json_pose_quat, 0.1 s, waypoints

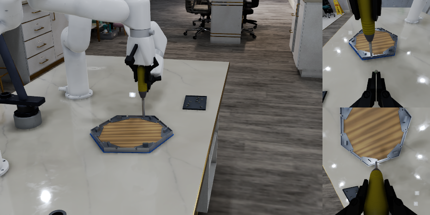R 431 122 184, 0 0 -100, -99 16 0, 34. L 410 256 95, 0 -85 -52, -100 0 0, 2. Camera 814 -1153 620, -22 89 -39, 97 23 -2
{"right": {"position": [0.431, 0.122, 0.184], "rotation": [0.000, 0.648, -0.762, 0.002], "gripper": 0.034}, "left": {"position": [0.410, 0.256, 0.095], "rotation": [0.345, 0.618, -0.617, 0.344], "gripper": 0.002}}

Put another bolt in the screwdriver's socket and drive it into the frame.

{"right": {"position": [0.430, 0.120, 0.183], "rotation": [0.000, 0.653, -0.758, -0.002], "gripper": 0.000}, "left": {"position": [0.411, 0.256, 0.094], "rotation": [0.348, 0.622, -0.613, 0.341], "gripper": 0.000}}
